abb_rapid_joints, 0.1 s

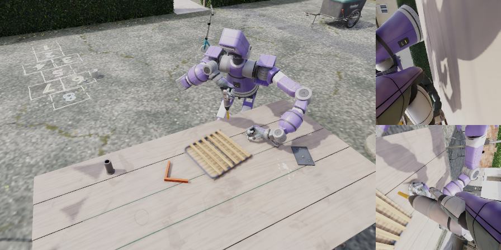R joints 114 20 -47 102 87 -81 -76, 531 68 286, 68 36 -64, -62 74 -24, 0, tips 70 93 79, 21 41 88, 5 39 75, -13 43 49. L joints 115 64 -111 85 -17 72 -9, 470 194 15, 40 -80 -45, 89 45 -1, 0, tips 18 -40 106, 19 -53 107, 6 -44 68, -10 -41 60. Torso joints 292. Base. Camera 1641 343 1063, -69 -33 -64, -42 91 -1
T_ROB_R: MoveAbsJ [114.2,20.2,-47.1,101.6,87.2,-80.9,-76.1], vmax, fine, tool0;
T_ROB_R: g_MoveTo 0.0;
T_ROB_R: Set_thumb [70.1,93.1,79.0];
T_ROB_R: Set_index [21.1,41.4,88.0];
T_ROB_R: Set_middle [5.1,39.5,75.5];
T_ROB_R: Set_ring [-13.0,43.2,48.7];
T_ROB_L: MoveAbsJ [115.5,63.5,-111.2,85.0,-16.5,72.2,-8.6], vmax, fine, tool0;
T_ROB_L: g_MoveTo 0.0;
T_ROB_L: Set_thumb [17.9,-40.1,105.9];
T_ROB_L: Set_index [19.0,-53.0,107.4];
T_ROB_L: Set_middle [6.5,-43.9,67.9];
T_ROB_L: Set_ring [-9.9,-41.1,60.2];
Set_torso [291.9];
Set_base [0.0,0.0,0.0];

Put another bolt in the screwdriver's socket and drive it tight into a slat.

T_ROB_R: MoveAbsJ [112.0,15.3,-50.3,99.5,82.5,-76.8,-74.8], vmax, fine, tool0;
T_ROB_R: Set_thumb [64.6,95.4,80.7];
T_ROB_R: Set_index [21.2,40.2,82.5];
T_ROB_R: Set_middle [5.0,41.1,69.3];
T_ROB_R: Set_ring [-13.1,45.3,46.4];
T_ROB_L: MoveAbsJ [114.7,62.9,-111.0,84.8,-16.5,71.5,-9.4], vmax, fine, tool0;
T_ROB_L: Set_thumb [18.0,-41.3,104.9];
T_ROB_L: Set_index [19.6,-51.2,105.8];
T_ROB_L: Set_middle [6.4,-44.1,67.4];
Set_base [0.1,0.0,0.0];
